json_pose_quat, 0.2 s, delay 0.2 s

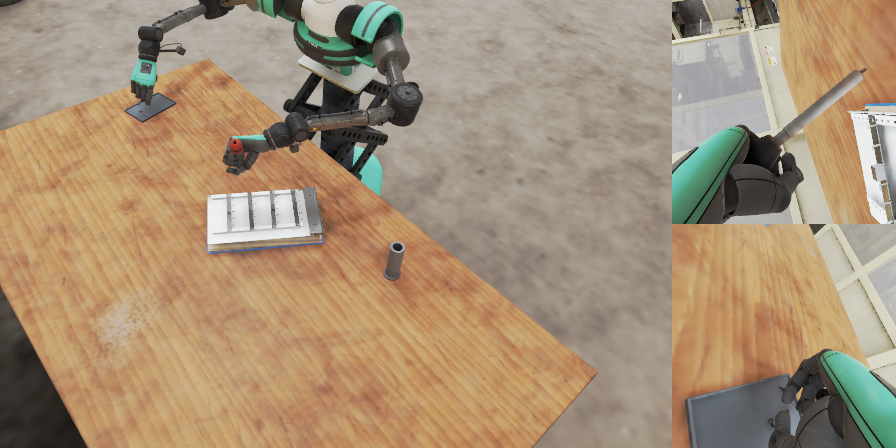R 589 -362 31, 19 -11 -98, 72 69 6, 2, tips 17 35 106, 18 59 108, 6 43 74, -10 40 66, -21 39 59. L 748 220 161, 86 12 -49, -18 98 -8, 0, tips 35 -64 103, 20 -38 67, 6 -36 67, -9 -32 63, -22 -31 61. Base. Camera 1405 1048 1115, -55 -39 -74, -63 77 6
{"right": {"position": [0.589, -0.362, 0.031], "rotation": [0.109, 0.393, 0.913, -0.014], "gripper": 0.002, "thumb": [0.017, 0.035, 0.106], "index": [0.018, 0.059, 0.108], "middle": [0.006, 0.043, 0.074], "ring": [-0.010, 0.040, 0.066], "little": [-0.021, 0.039, 0.059]}, "left": {"position": [0.748, 0.220, 0.161], "rotation": [0.502, -0.098, 0.859, 0.012], "gripper": 0.000, "thumb": [0.035, -0.064, 0.103], "index": [0.020, -0.038, 0.067], "middle": [0.006, -0.036, 0.067], "ring": [-0.009, -0.032, 0.063], "little": [-0.022, -0.031, 0.061]}, "base": [0.000, 0.000, 0.000]}

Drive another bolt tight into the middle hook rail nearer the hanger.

{"right": {"position": [0.597, -0.387, 0.034], "rotation": [0.073, 0.558, 0.827, -0.005], "little": [-0.022, 0.039, 0.059]}, "left": {"position": [0.758, 0.311, 0.189], "rotation": [0.601, -0.057, 0.791, 0.099], "thumb": [0.035, -0.065, 0.102], "index": [0.021, -0.046, 0.056], "middle": [0.005, -0.046, 0.059], "ring": [-0.011, -0.042, 0.054], "little": [-0.022, -0.039, 0.049]}}
